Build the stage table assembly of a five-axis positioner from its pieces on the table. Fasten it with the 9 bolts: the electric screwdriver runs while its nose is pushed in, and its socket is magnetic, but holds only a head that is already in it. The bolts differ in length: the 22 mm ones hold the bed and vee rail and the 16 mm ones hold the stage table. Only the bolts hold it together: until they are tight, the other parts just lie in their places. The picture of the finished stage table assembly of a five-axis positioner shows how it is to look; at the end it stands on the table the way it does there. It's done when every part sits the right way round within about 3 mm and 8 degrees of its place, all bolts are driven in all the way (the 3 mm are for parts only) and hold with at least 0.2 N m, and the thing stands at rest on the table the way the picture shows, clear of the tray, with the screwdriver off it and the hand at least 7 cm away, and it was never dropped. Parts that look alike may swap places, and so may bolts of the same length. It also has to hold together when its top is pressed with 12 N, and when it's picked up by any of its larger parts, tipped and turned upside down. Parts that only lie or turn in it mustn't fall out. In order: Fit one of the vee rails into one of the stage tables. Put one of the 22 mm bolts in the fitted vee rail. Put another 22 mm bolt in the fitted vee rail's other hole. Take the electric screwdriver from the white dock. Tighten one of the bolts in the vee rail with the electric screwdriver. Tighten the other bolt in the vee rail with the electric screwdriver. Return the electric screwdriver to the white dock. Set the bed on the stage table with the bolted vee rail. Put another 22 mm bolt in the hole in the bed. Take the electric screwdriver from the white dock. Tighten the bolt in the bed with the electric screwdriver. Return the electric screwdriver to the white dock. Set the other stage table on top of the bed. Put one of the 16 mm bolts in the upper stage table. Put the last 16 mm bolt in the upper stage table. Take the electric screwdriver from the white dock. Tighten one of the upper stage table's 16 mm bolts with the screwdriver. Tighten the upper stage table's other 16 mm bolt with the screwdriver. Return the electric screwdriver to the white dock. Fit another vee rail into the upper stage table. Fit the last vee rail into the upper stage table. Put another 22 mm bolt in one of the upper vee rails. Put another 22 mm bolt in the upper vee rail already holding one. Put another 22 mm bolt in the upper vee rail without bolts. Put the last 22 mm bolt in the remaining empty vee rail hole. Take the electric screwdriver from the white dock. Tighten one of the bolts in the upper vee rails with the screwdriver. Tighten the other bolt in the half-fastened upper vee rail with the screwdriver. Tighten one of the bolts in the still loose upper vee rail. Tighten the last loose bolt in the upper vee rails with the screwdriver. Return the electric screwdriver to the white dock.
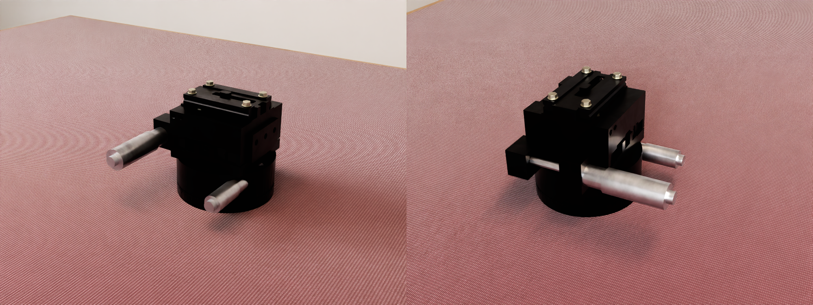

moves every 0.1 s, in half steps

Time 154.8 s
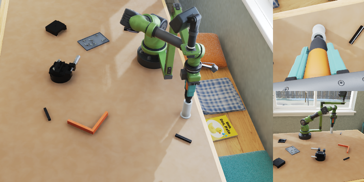C545 R571806557503600501514501401036e505745601

R486488497502500482500
R483488497502500482500
R484486498502500484500
R487486499503500486500
